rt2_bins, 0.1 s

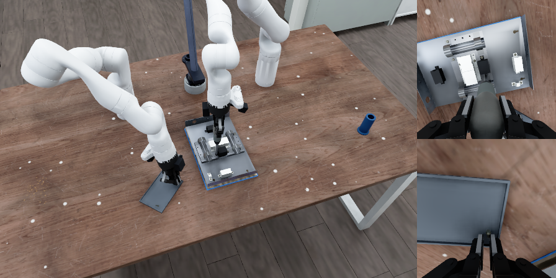R 475 -223 31, 14 15 -98, -73 68 0, 8. L 415 -44 184, 1 1 -100, 97 -24 1, 34. Camera 1131 -336 1096, -58 21 -78, 32 95 1

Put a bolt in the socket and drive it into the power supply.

0 128 128 128 128 128 128 228 128 128 128 128 128 128 254
